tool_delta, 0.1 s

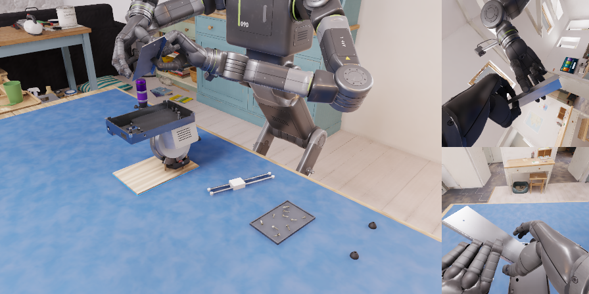R -198 267 905, 45 77 -45, -83 17 -53, 74, tips 15 2 124, 24 91 126, 6 91 125, -10 41 66, -21 39 59. L -176 240 873, -81 21 -55, 45 81 -37, 0, tips 18 -41 106, 19 -52 107, 7 -45 62, -10 -43 56, -22 -42 51. Base. Camera 621, 0 49 87, 100 0 0

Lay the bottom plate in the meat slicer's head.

R500500501500500500491t500507500i500494500m500493500r500500500l500500500 L500500500t501489493i503512490m500500500r500500500l500500500 B500500500
